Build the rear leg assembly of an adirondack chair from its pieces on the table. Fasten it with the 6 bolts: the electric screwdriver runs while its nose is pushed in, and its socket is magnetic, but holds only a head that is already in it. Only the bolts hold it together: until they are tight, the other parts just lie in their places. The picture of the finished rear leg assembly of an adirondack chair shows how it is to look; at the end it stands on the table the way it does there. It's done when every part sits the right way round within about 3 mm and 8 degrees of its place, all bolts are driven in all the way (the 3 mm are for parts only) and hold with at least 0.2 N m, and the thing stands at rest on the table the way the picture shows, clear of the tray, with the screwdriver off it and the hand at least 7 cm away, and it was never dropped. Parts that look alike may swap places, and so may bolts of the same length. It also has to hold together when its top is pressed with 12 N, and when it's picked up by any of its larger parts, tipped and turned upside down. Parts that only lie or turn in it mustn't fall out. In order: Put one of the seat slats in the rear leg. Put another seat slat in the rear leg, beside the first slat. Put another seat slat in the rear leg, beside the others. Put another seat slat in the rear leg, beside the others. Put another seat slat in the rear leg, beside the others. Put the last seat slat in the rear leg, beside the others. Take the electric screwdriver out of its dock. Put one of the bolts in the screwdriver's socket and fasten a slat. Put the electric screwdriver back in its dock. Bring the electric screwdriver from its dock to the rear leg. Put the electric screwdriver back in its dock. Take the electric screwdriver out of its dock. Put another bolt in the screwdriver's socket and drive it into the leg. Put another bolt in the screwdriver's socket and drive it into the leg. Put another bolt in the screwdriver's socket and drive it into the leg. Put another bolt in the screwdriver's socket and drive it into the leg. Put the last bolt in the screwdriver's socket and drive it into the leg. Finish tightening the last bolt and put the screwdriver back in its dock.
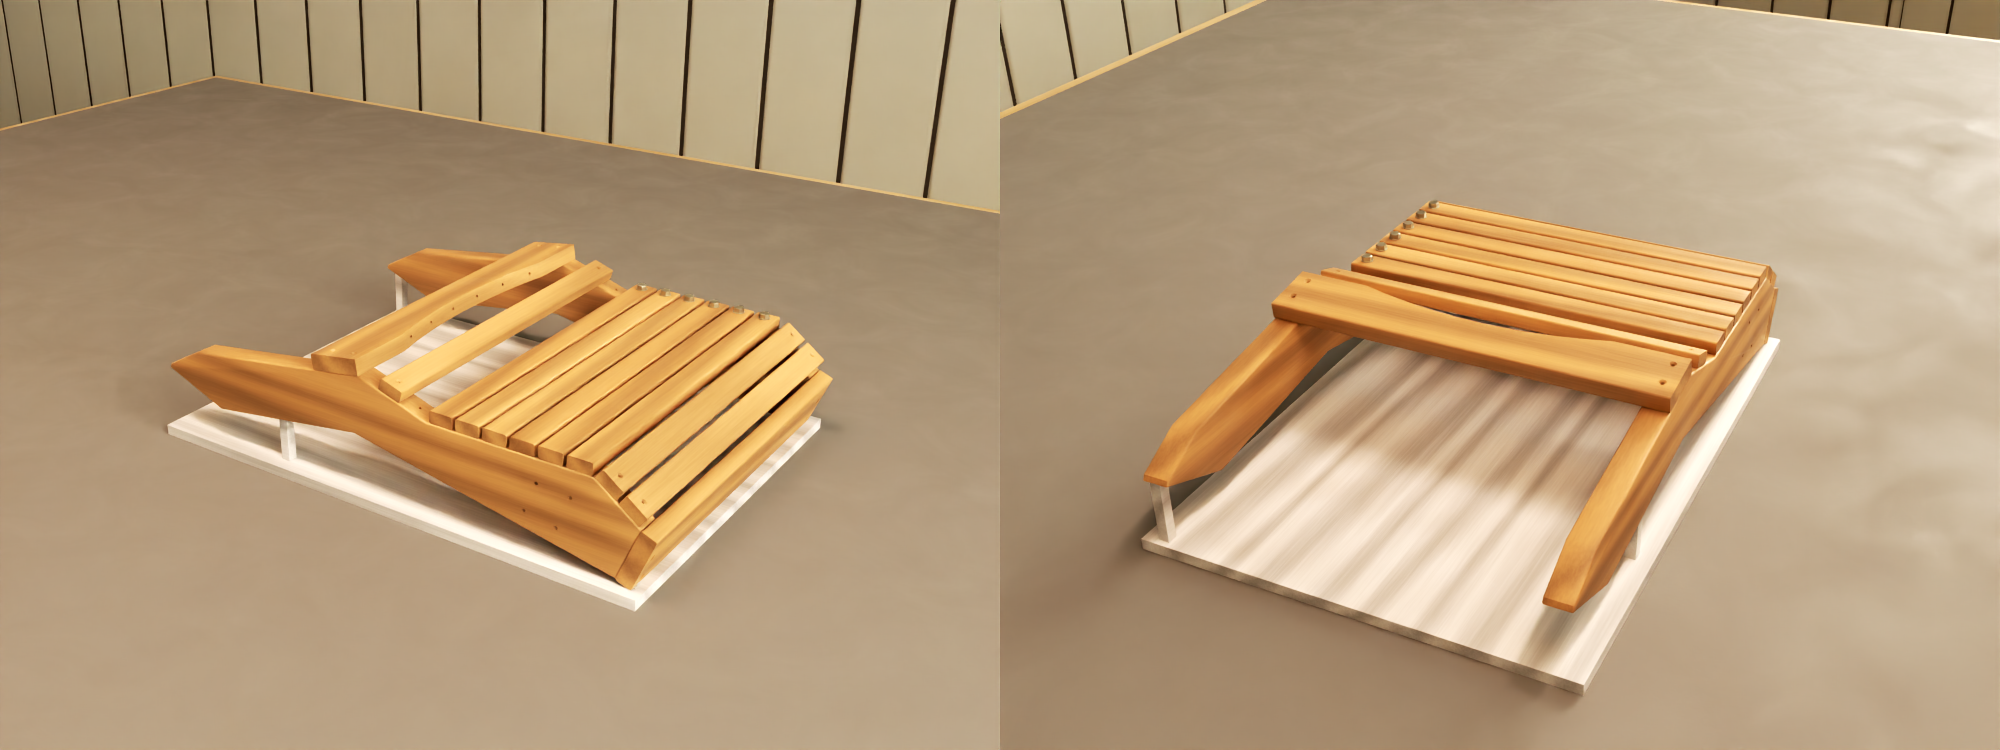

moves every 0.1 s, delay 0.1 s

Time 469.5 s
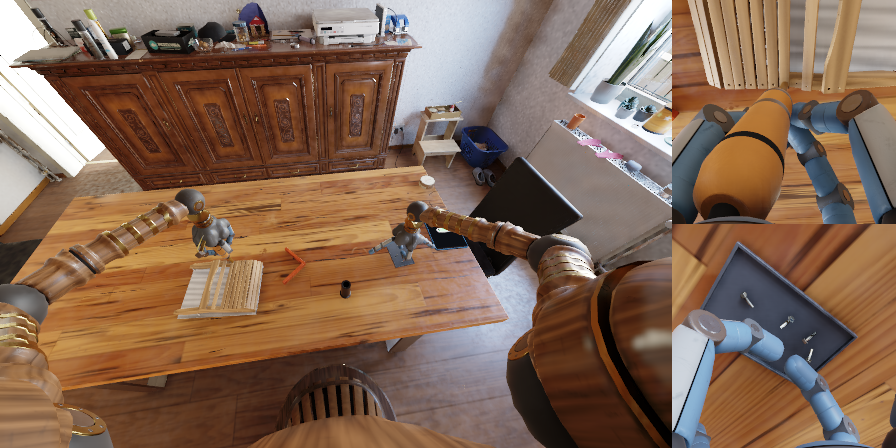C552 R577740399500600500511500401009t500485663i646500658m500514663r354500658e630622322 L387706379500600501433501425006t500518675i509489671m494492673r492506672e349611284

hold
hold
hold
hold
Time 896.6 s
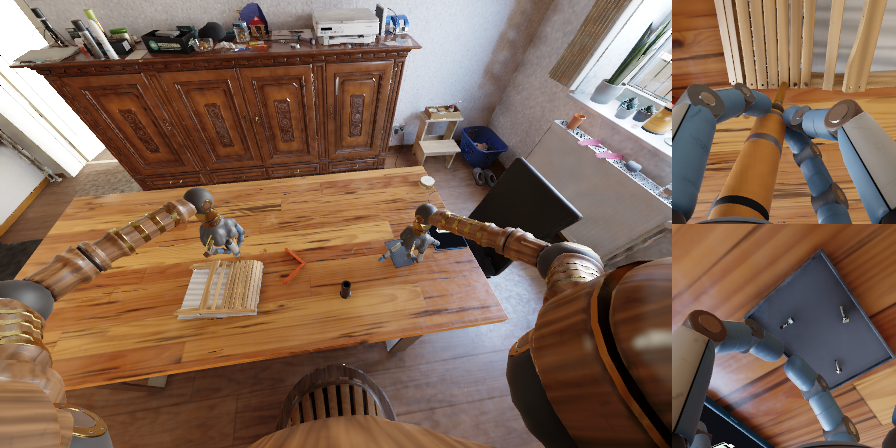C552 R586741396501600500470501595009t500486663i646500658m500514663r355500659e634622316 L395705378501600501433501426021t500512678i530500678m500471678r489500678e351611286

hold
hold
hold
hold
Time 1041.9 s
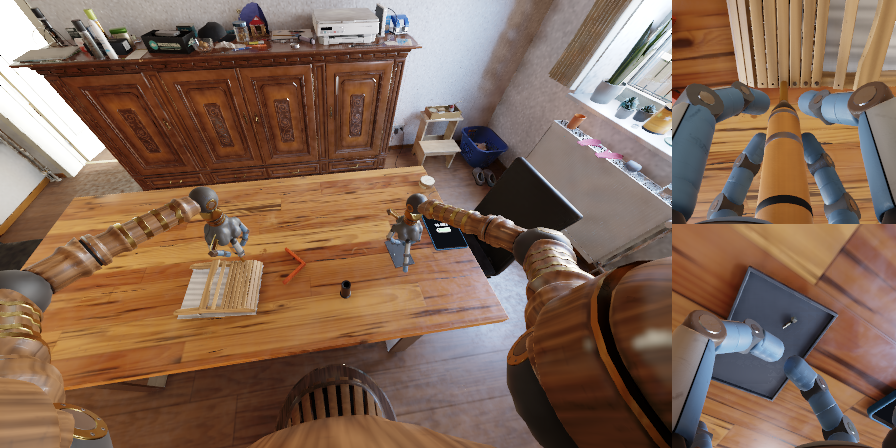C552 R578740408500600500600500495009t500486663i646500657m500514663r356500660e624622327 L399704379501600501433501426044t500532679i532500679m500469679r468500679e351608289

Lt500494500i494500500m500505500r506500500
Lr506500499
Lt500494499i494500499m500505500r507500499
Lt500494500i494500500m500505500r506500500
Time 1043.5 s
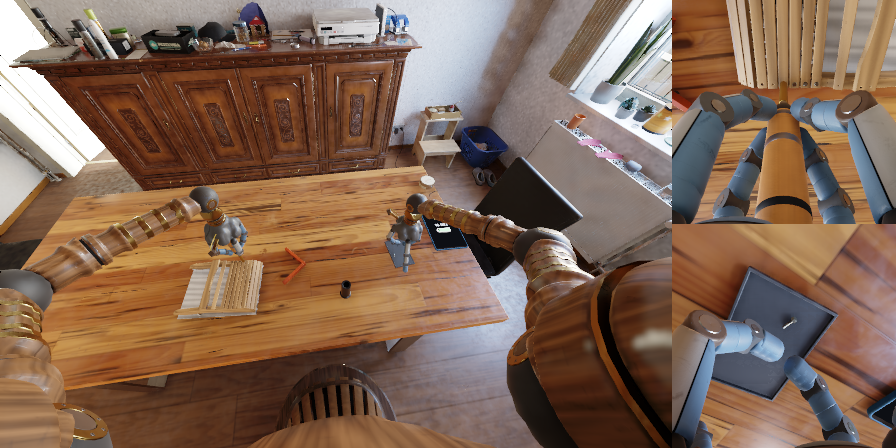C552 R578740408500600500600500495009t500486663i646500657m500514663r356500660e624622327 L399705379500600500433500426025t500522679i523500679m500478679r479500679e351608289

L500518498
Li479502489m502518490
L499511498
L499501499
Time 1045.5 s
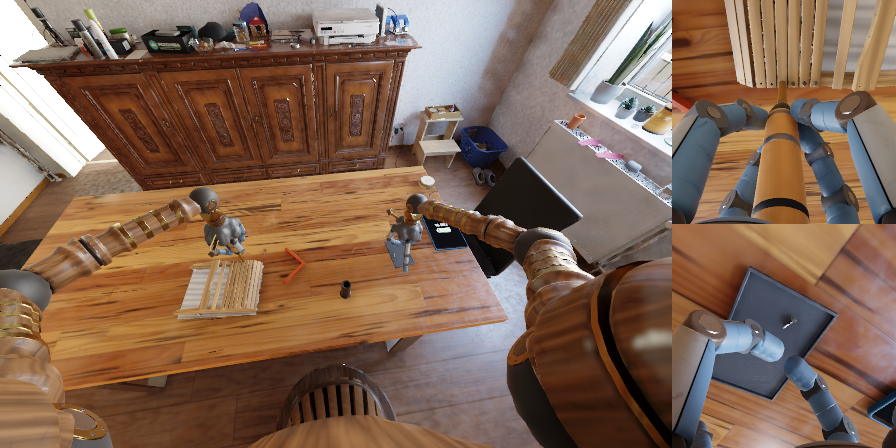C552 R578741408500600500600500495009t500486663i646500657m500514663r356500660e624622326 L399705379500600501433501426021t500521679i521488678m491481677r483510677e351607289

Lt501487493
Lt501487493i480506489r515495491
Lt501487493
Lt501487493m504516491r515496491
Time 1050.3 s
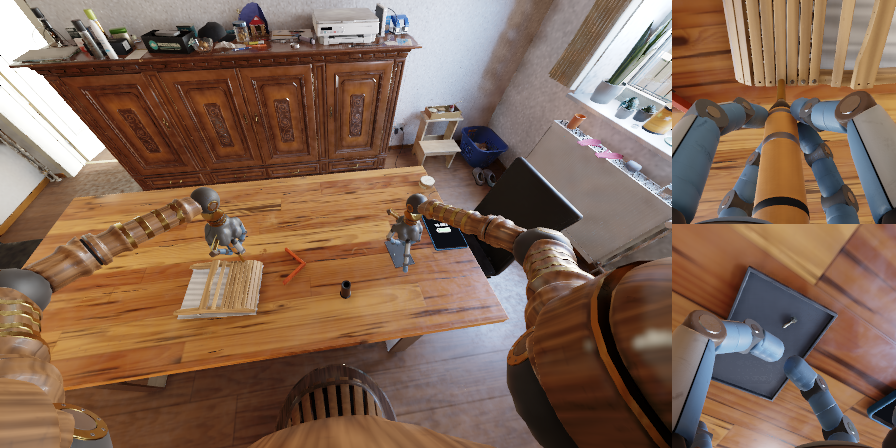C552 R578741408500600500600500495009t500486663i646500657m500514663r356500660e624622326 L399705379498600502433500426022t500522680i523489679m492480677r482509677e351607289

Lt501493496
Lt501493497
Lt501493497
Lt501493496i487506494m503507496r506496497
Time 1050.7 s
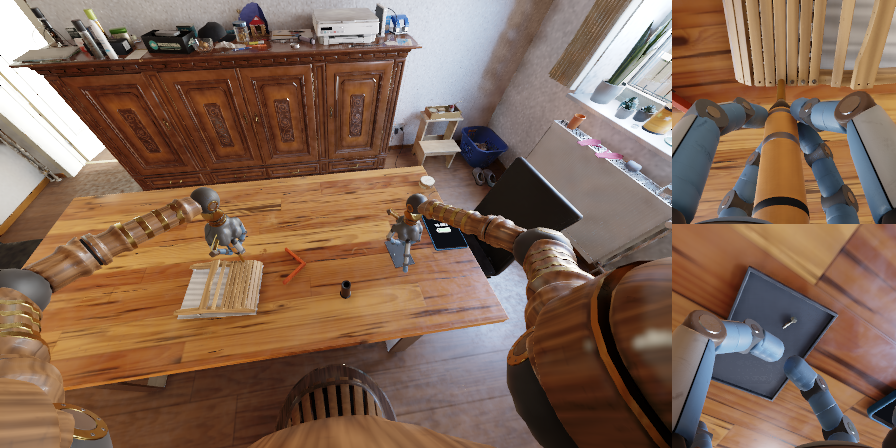C552 R578741408500600500600500495009t500486663i646500657m500514663r356500660e624622326 L399705379498600502433500426022t500522680i523489679m492480677r482509677e351607289

Lt501487492i478505488m502516491r514497492
L499500499t501483490i472505484m501522487r520497488
Lt501492496i487503494m501510495r509499495
Lt500501501i501501501m501499501r499499501
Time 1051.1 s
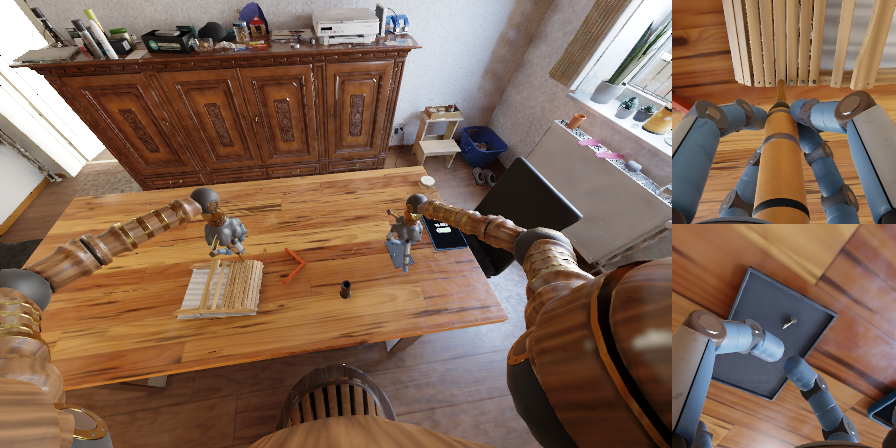C552 R578741408500600500600500495009t500486663i646500657m500514663r356500660e624622326 L398705379498600502433500426020t500521679i521487678m490481677r484510676e351607289

Lt500502501i503502501m502497501r498499501
Lt500502500i503502500m502497500r497499500
Lt500503500i502501500m501497500r497499500
Lt500504500i504501500m500496500r495499500
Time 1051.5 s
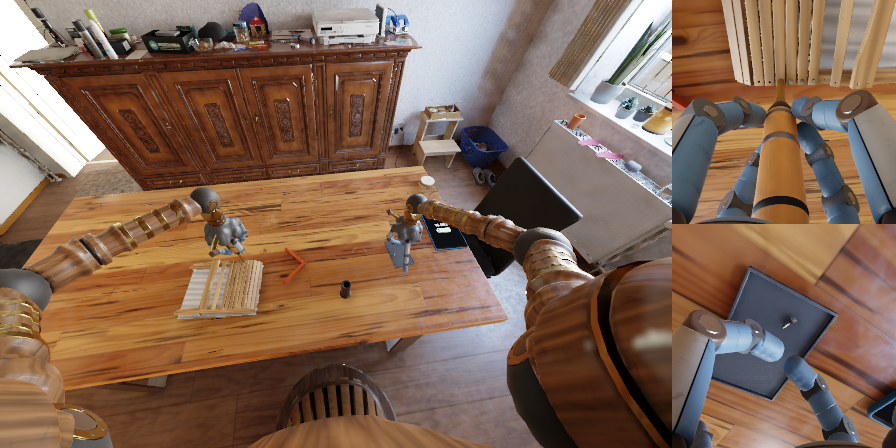C552 R578741408500600500600500495009t500486663i646500657m500514663r356500660e624622327 L398705379498600502433500426026t500524680i525488679m492478678r481509677e351607289

Lt500506500i507505500m504493501r491496501
Li506509500m506494501r492494501
Lt500502499i502509500m506496501r494494501
Li500506500r497495501
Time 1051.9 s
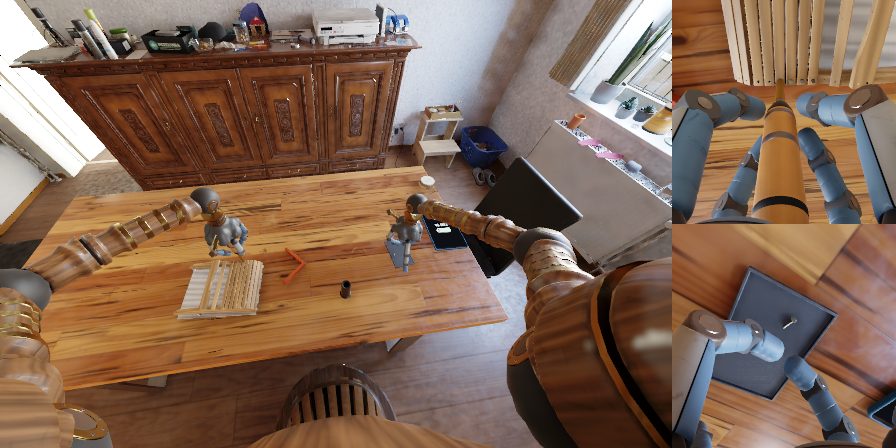C552 R578741408500600500600500495009t500486663i646500657m500514663r356500660e624622327 L398705379498600502433500426039t500530679i531496679m498471679r472503678e351607289

Li499503500m502499500
Li499502500
Lm501499500
L501501498
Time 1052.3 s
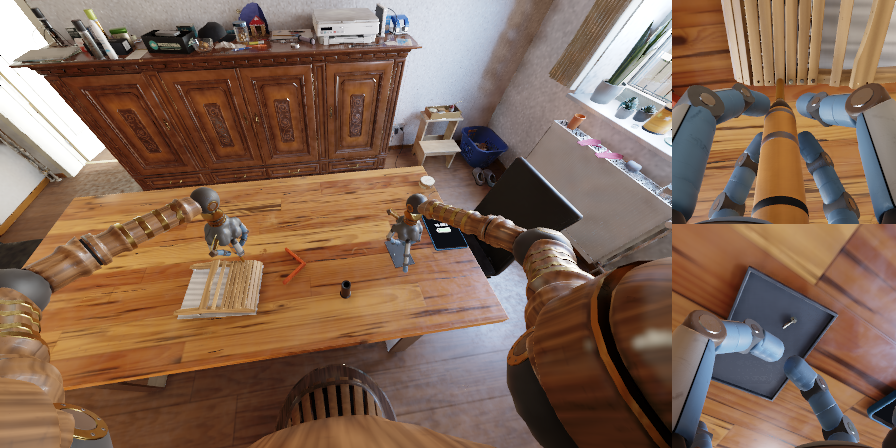C552 R578741408500600500600500495009t500486663i646500657m500514663r356500660e624622327 L398705379498600502433500426039t500530679i530499679m499471679r471500679e351607289

L501501498499500499500
L501501498499500498500
L502501498
L501501498500500499500
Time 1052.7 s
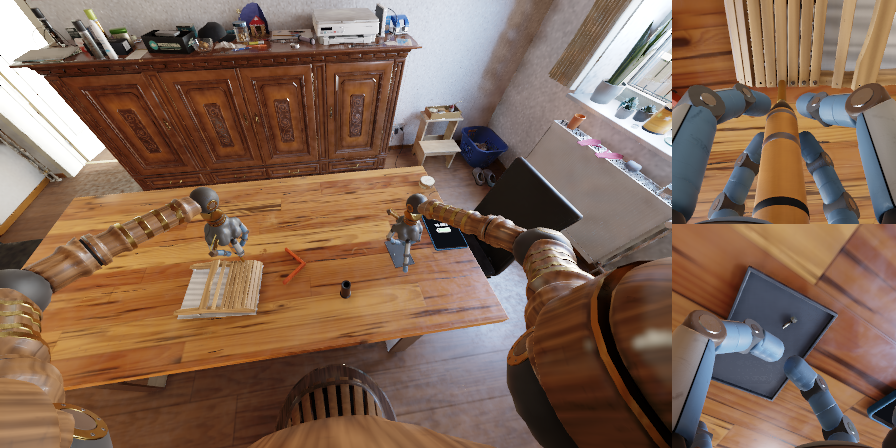C552 R578741408500600500600500495009t500486663i646500657m500514663r356500660e624622327 L399705379499600501433501426040t500530679i530500679m500470679r471500679e351607289

hold
hold
Lt500499500i499500500m500501500r501500500
Lt500495500i495500500m500505500r505500500
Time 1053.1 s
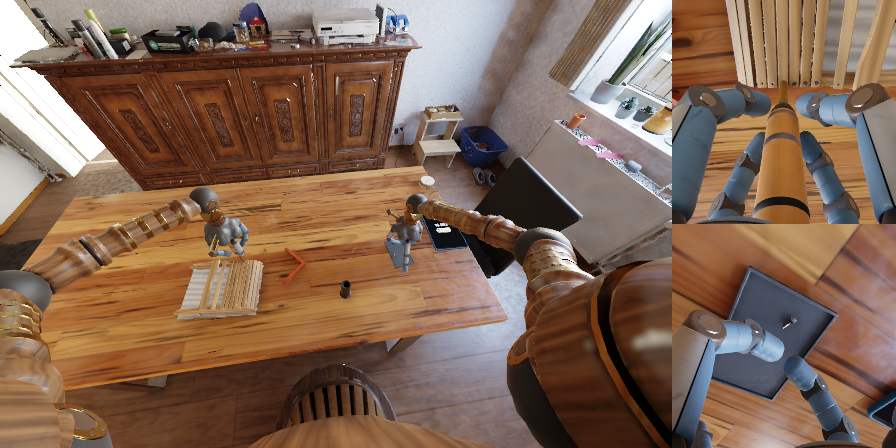C552 R578741408500600500600500495009t500486663i646500657m500514663r356500660e624622327 L399705379500600501433501426040t500529679i530500679m500470679r471500679e351608289

hold
Lt500495500i495500500m500505500r505500500
Lt500495500i495500500m500505500r505500500
Lt500495500i499500500m500505500r505500500
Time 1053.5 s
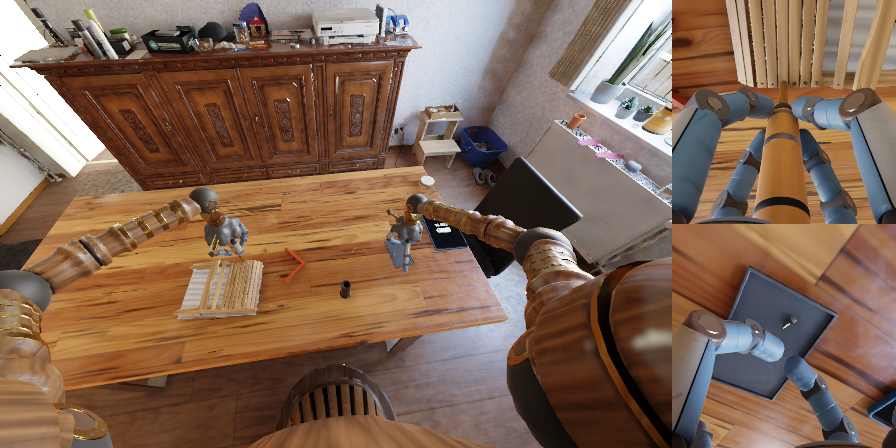C552 R578741408500600500600500495009t500486663i646500657m500514663r356500660e624622327 L399705379500600501433501426029t500524679i526500679m500475679r476500679e351608289

Lt500501500m500502500r505500500
Lt500494497i490500495m500509496r508500496
Lt500485492i477500488m500520488r519500489
Lt500478487i468500481m500530481r529499481
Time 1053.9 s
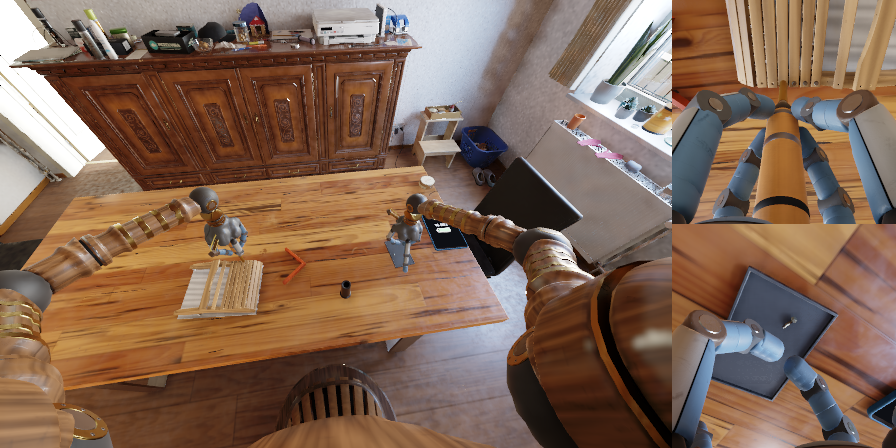C552 R578741408500600500600500495009t500486663i646500657m500514663r356500660e624622327 L399705379500600501433501426026t500523679i525500679m500477679r479501679e351608289

Lt500478487i467501480m500531480r530499480
hold
hold
hold
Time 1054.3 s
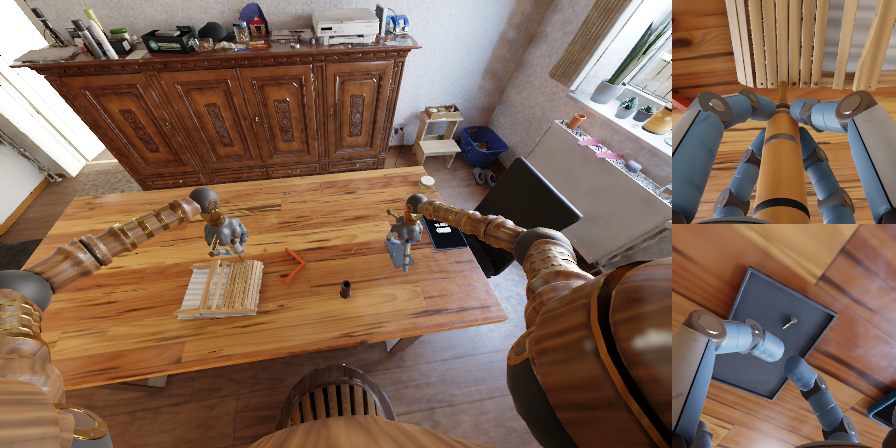C552 R578741408500600500600500495009t500486663i646500657m500514663r356500660e624622327 L399705379500600501433501426024t500521678i523499679m500478678r480501678e351608289

Lm501530480
hold
hold
Lm501530481
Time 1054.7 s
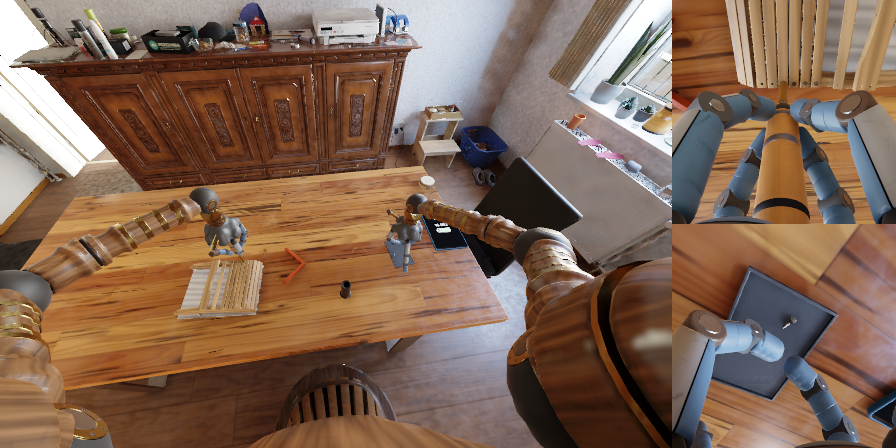C552 R578741408500600500600500495009t500486663i646500657m500514663r356500660e624622327 L399705379500600501433501426024t500521678i523499679m500478678r480501678e351608289

hold
hold
hold
hold
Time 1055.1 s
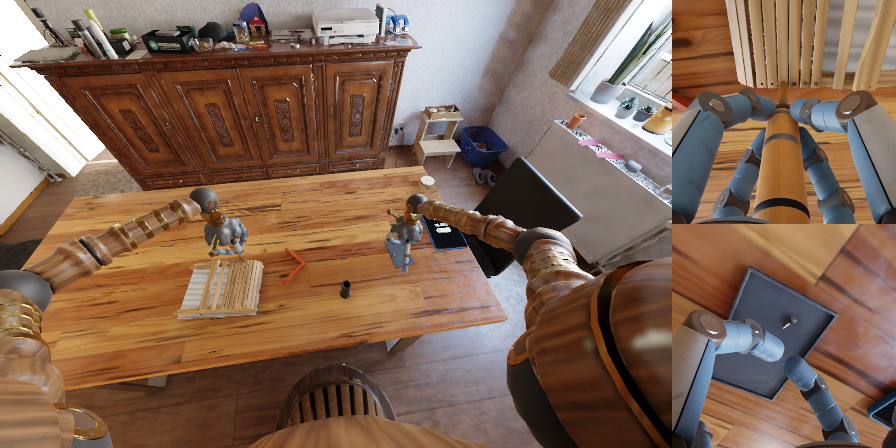C552 R578741408500600500600500495009t500486663i646500657m500514663r356500660e624622327 L399705379500600501433501426024t500521678i523499679m500478678r480501678e351608289

hold
hold
Li468502480
hold
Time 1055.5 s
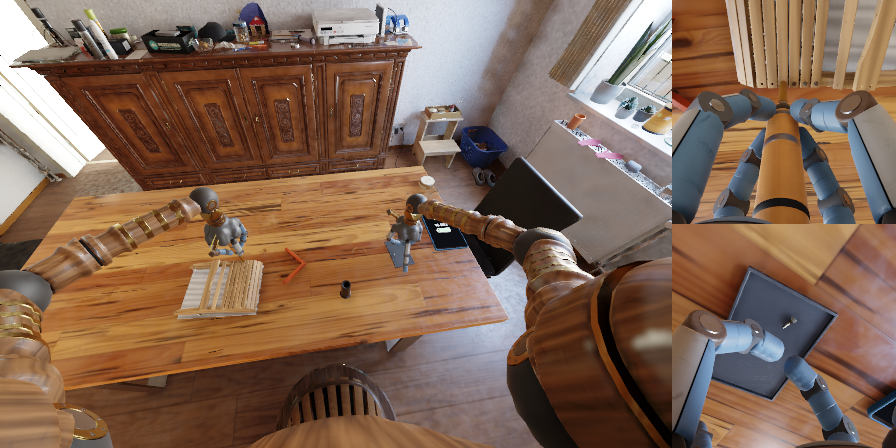C552 R578741408500600500600500495009t500486663i646500657m500514663r356500660e624622327 L399705379500600501433501426024t500521678i523499679m500478678r480501678e351608289

hold
hold
hold
hold
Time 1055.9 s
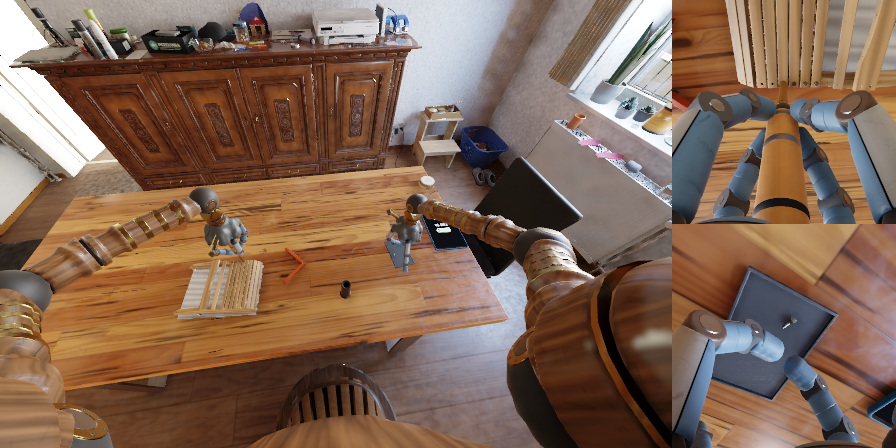C552 R578741408500600500600500495009t500486663i646500657m500514663r356500660e624622327 L399705379500600501433501426024t500521678i523500679m500478678r480501678e351608289

hold
Lm502530480
hold
hold
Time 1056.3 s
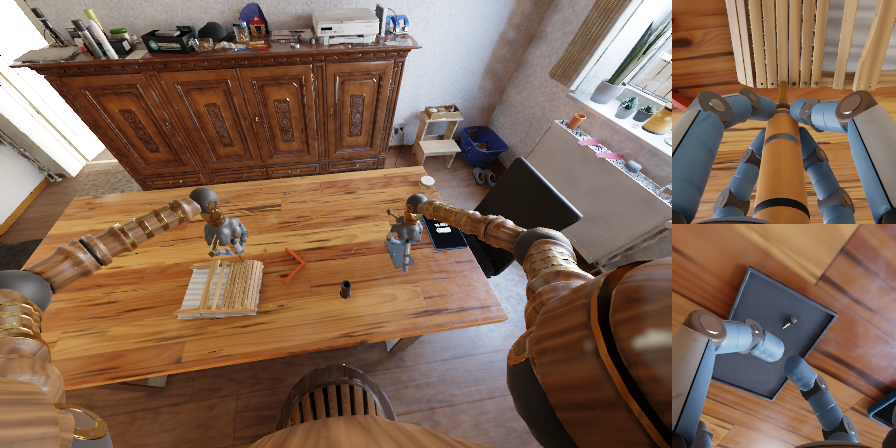C552 R578741408500600500600500495009t500486663i646500657m500514663r356500660e624622327 L399705379500600501433501426024t500521678i523500679m500478678r480500678e351608289

hold
hold
hold
hold
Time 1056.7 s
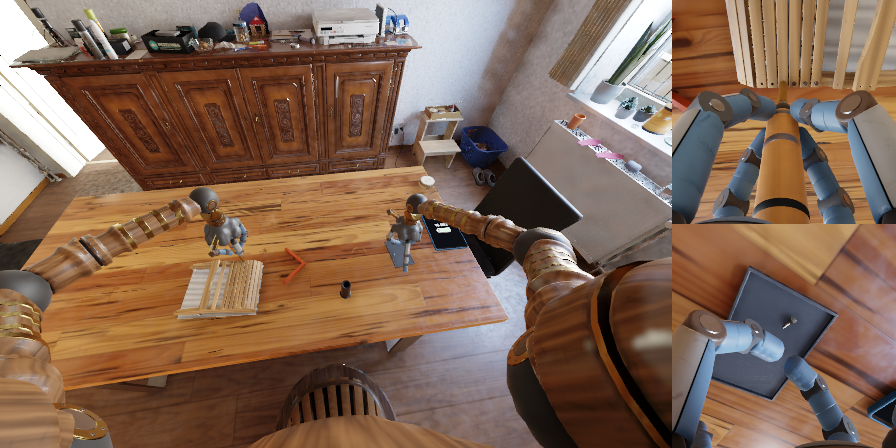C552 R578741408500600500600500495009t500486663i646500657m500514663r356500660e624622327 L399705379500600501433501426024t500521678i523500679m500478678r480500678e351608289

hold
hold
hold
hold
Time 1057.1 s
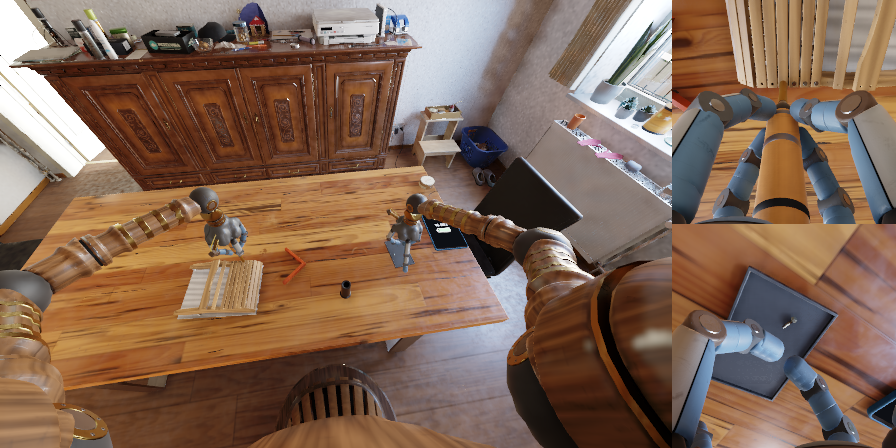C552 R578741408500600500600500495009t500486663i646500657m500514663r356500660e624622327 L399705379500600501433501426024t500521678i523500679m500478678r480500678e351608289

hold
hold
Lr529500480
hold
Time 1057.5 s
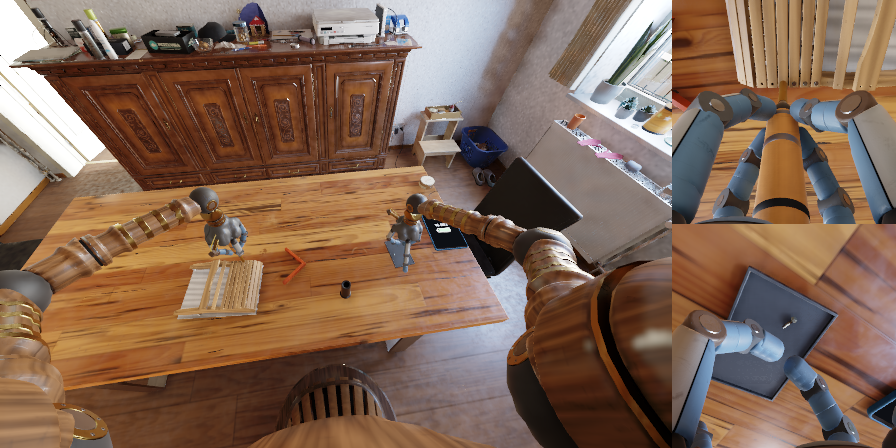C552 R578741408500600500600500495009t500486663i646500657m500514663r356500660e624622327 L399705379500600501433501426024t500521678i523500679m500478678r480500678e351608289

Lm501530481
Lt501479487r529500481
hold
hold
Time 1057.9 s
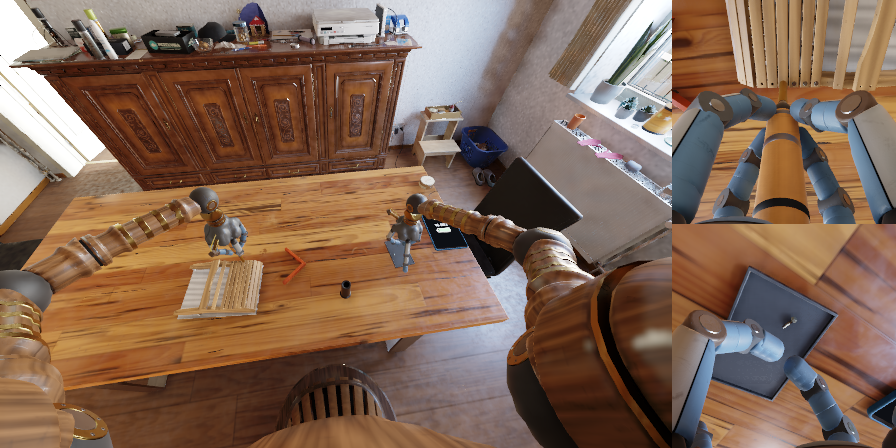C552 R578741408500600500600500495009t500486663i646500657m500514663r356500660e624622327 L399705379500600501433501426024t500521678i523500679m500478678r480500678e351608289

hold
hold
R500499499500501500500
R499502501 L499499498500500498500
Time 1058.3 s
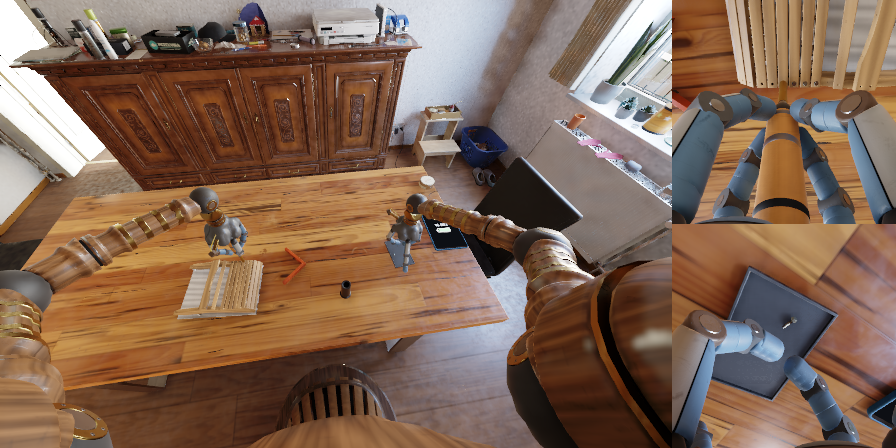C552 R578741408500600500600500494009t500486663i646500657m500514663r356500660e624622327 L399705379500600501433501426024t500521678i523500679m500478678r480500678e351608289

R497506503500502500500 L497498498500500496500
R496511504500503500500 L493498498501500493500
R495514504500503500500e482506509 L488498497502500488500
R496512503501503499500 L484498496502500485500m502530481
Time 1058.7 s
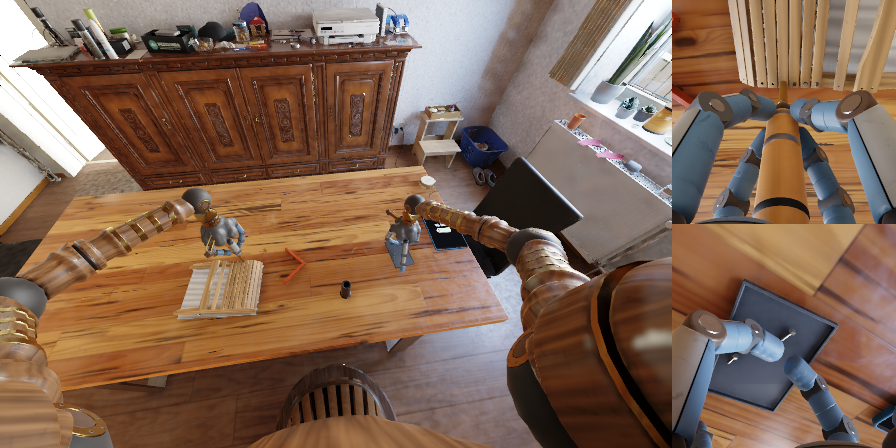C553 R577745410499600499600501491009t500486663i646500657m500514663r356500660e621624327 L397705378508600502433507426024t500521678i523500679m500478678r480501678e350609285

R499508501 L482499497502500483500t501479487
R500505500 L482501497503500483500t501479487e498514481
R501503499 L483502496503500483500t501479488
L485500497503500485500t501479488
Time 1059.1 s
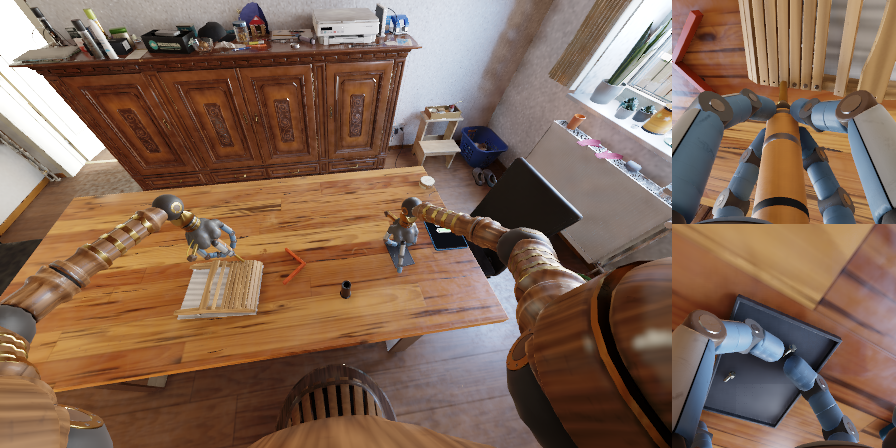C552 R577748411500600500599500489009t500486663i646500657m500514663r356500660e617626329 L390706378532595506437525426024t500522678i523500679m500478678r480501678e347615275

Rt500501500m500499500r498500498 L488498497502500488500t501479488
Rt500505500m500495500 L493493497501500492500t501479487
L499487497t501479487r529501481
Rt500504500m500495500 L510480494499498500500t501479487i469501481
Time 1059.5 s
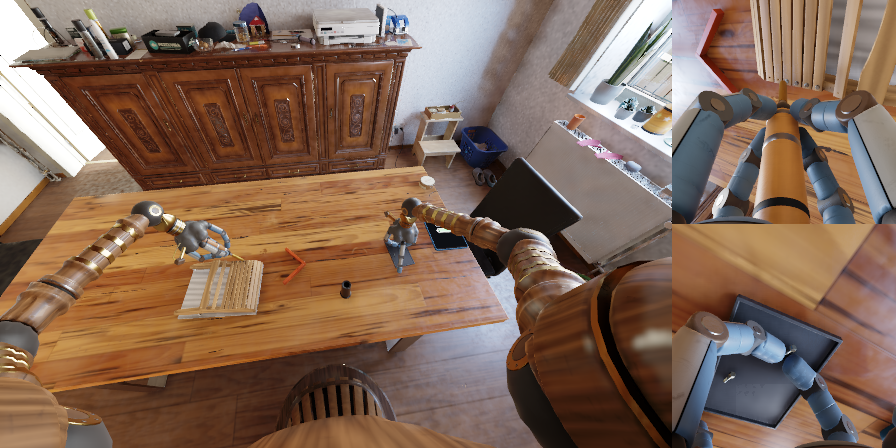C552 R577749411500600500599500489002t500489662i646500657m500511662r357500660e617626329 L386704377547588508443537427024t500522679i524500679m501478678r480500678e348620269

Rt500504500m500496500 L522476488499497502500t501479487e492491494
Rt500501499i499500501m500498498r498500498 L532473483499496503500t501479487
Rt500503498i495500505m500494496r501500501 L540472479498495503500t501479487i468501480
R500499500i493500506m500495496r503500503 L542472478497494503500t501479487e494490496
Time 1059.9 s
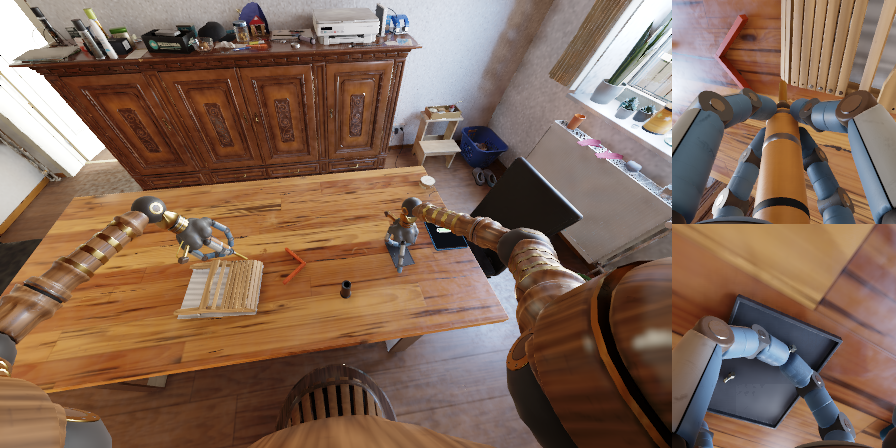C552 R577748411500600500599500489000t500492662i645500658m500508662r358500661e617626329 L399692370542590509446533423024t500522678i524500679m501478678r480500678e344616263

R500497500t500503498i492500506r505500504 L542471478497494503500t501479487m500530481
R501495499t500504497i492500506m500494496r507500505 L541471478498494503500t501479487
R502491497i492500506r507500505 L542471477498494503500t501479487r529502481
R503487495t500504497i492500505m500493495r508500506 L543470476498494502500t501479487e499490510
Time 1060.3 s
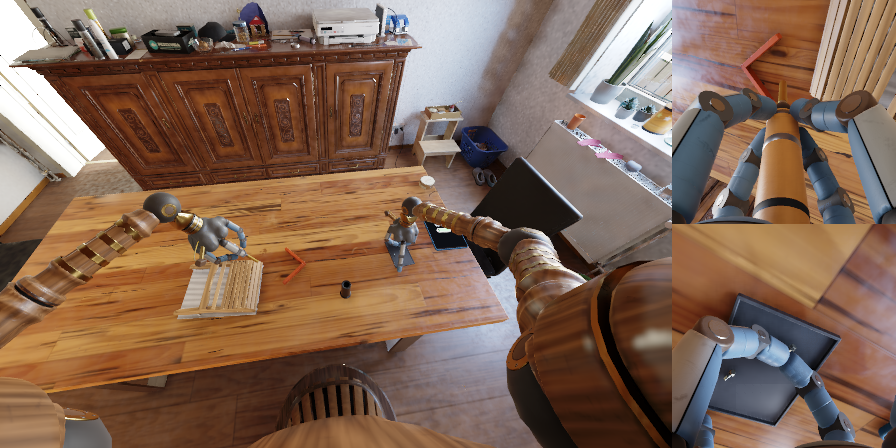C552 R577747411500600500599500489000t500492662i636500666m500507662r364500666e618626329 L415682362537592510452529417024t500522678i523500679m500478678r480500678e342612262

R504484494t500503498i492500505m500496497r508500505 L544471476498494502500t501479487
R504486494t500502499i493500504m500497498r503500502 L543472477498494503500t501479487
R503490495i496500502r498500498 L542472477498494503500t501479487r529501481
R502494497i499500500m500496497r499500499 L542471477498494503500t501478487
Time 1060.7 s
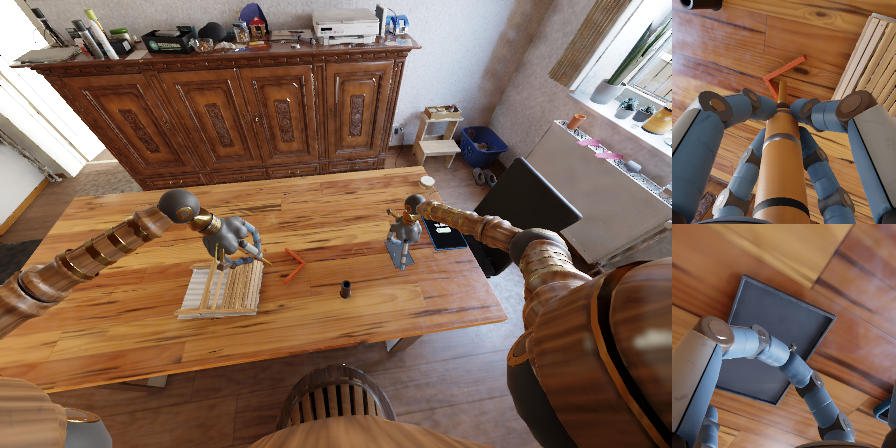C552 R578741409500600500599500489000t500492662i627500672m500507662r371500671e622623327 L434670353531594512459524412024t500522678i523500679m500478678r480501678e341609266

Rt500503498i502500499 L542470477498494502500t501478487e509491533
Rr502500501e496498505 L541471477498494502500t501479487
Ri502500499 L539472478499494503500t501479487
L532478482499495502500t501479487
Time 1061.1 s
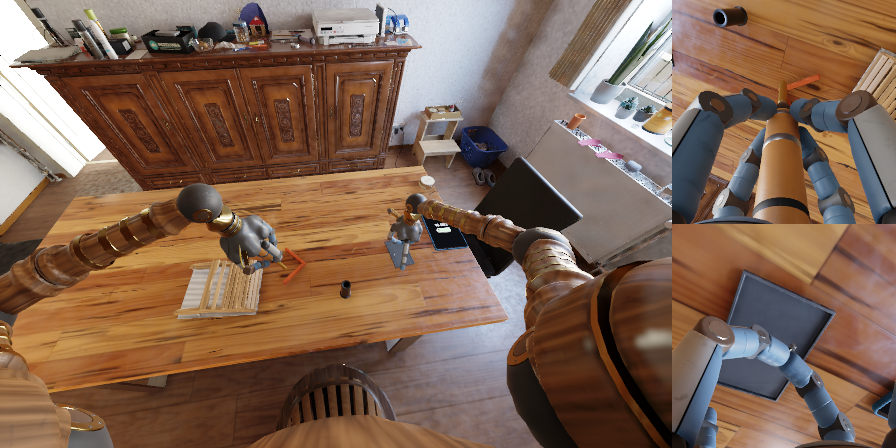C552 R578741408500600500599500489000t500493662i628500671m500507662r371500670e624623327 L452657343526596512467521408024t500522678i523500679m500478678r480501678e344605279

L523486487499497501500t501479487
L511492493t501478487
Ri501500500 Lt501478487
Lt501479487
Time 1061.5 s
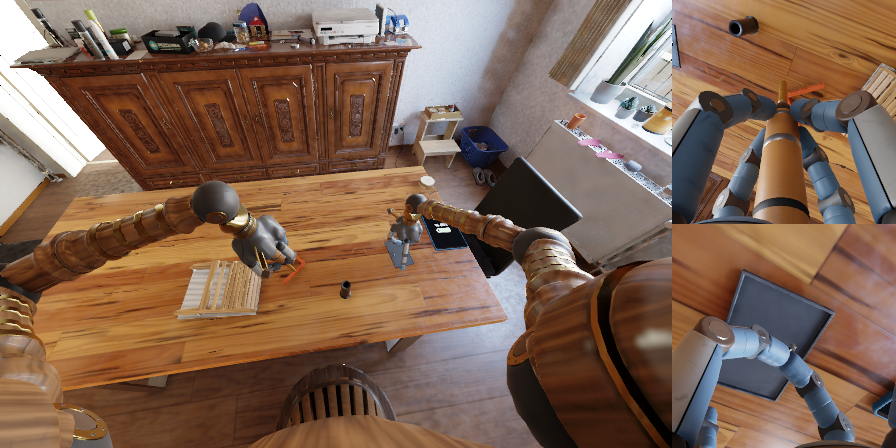C552 R578741408500600500599500489000t500493662i628500670m500507662r372500671e623622327 L460652338523597513470519406023t500521678i523500679m500478678r480501678e349603290

L499499499t502479487
Lt502478487
Lt502478487r528500481
Lt502478487
Lt502479487
